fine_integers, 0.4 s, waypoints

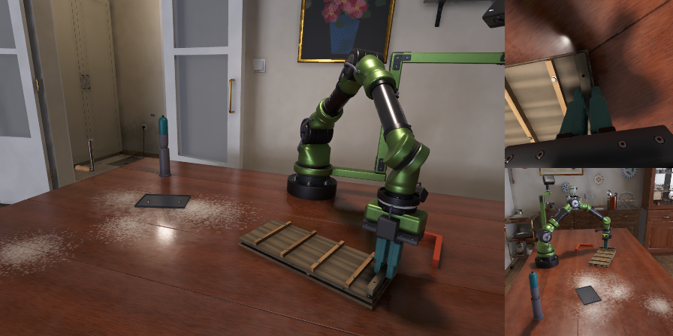R 465 206 37, 0 -1 -100, 37 93 0, 11. Camera 1030 119 371, -91 -30 -27, -32 95 3
46482,20562,3711,5903,30795,-81,1077

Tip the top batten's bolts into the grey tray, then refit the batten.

46619,20698,3672,5858,30798,-112,941
